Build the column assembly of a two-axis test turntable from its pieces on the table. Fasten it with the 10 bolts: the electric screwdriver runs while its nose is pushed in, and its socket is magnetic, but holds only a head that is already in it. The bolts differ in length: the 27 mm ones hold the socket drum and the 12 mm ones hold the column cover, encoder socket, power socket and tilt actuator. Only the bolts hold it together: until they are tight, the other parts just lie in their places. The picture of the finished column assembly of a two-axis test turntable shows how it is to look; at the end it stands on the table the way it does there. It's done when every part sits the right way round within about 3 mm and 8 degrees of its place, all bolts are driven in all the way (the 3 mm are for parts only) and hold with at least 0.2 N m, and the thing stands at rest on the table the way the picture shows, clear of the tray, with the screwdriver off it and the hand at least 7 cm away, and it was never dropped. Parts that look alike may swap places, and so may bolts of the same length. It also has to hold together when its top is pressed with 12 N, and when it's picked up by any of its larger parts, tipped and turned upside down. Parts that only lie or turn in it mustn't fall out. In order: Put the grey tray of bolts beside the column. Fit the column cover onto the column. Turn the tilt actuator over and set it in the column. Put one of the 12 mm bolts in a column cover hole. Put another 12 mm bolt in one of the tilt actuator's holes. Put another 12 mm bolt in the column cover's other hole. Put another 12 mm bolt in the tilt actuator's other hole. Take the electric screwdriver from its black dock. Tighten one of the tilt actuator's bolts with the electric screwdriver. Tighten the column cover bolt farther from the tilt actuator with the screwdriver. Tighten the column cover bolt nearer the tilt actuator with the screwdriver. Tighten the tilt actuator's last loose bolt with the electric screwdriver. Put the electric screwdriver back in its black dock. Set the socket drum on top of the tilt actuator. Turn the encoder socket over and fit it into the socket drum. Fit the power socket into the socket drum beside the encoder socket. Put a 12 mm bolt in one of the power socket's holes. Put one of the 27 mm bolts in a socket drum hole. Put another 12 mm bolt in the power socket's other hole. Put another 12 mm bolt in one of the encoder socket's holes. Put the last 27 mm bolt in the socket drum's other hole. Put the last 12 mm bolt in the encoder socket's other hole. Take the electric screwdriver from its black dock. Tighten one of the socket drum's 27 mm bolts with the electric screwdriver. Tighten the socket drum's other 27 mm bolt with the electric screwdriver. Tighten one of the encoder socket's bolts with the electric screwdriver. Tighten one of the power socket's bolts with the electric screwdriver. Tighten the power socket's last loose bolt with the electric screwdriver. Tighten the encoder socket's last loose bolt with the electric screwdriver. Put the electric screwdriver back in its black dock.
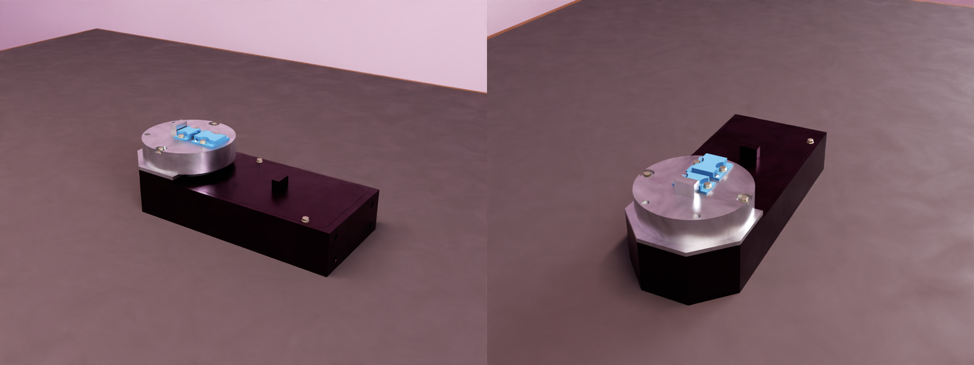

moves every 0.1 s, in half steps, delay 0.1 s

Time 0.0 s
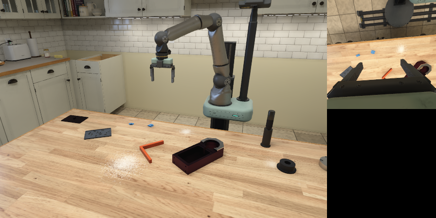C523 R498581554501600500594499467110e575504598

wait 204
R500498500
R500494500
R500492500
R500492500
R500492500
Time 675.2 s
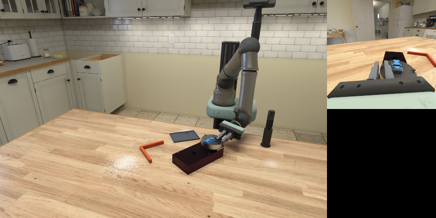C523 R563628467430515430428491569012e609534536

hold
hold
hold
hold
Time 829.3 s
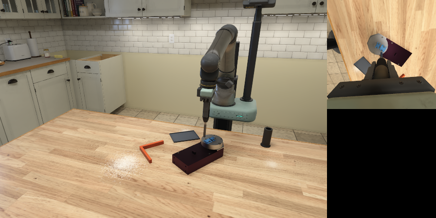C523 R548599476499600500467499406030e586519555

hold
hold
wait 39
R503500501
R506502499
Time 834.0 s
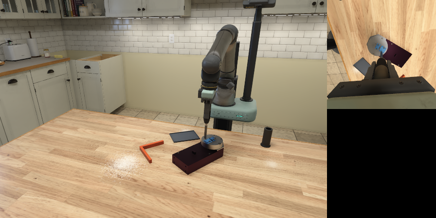C523 R549601475499600500467499406030e586519555

R502502499
hold
R500502500
hold
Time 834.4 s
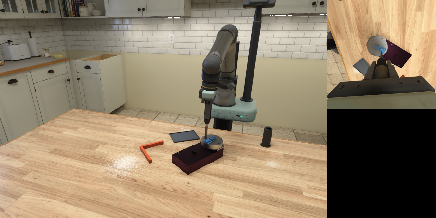C523 R549601475499600499467499406030e586519554

R500504500
hold
hold
hold
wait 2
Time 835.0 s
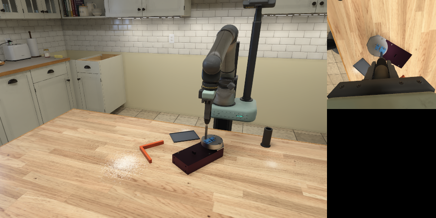C523 R549601475499600499467499406030e586519554

hold
hold
hold
hold
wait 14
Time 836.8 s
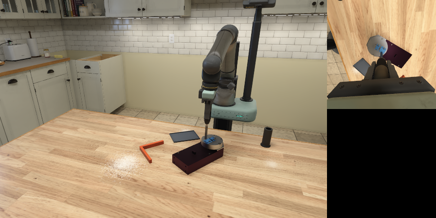C523 R549601475499600499467499406030e586519554

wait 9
R502506499
R502508499
R503508501
R503508501
hold
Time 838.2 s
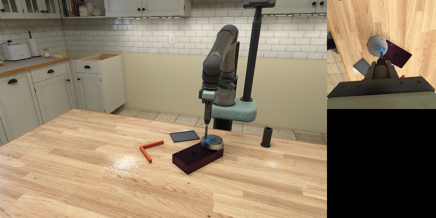C523 R550601475498600499467499406030e587519554

R501510497
hold
R498510501
R500512500
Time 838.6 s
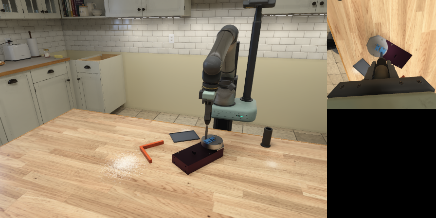C523 R550602475499600499467499406030e587519554

R500514500
hold
R500510500
R500510500
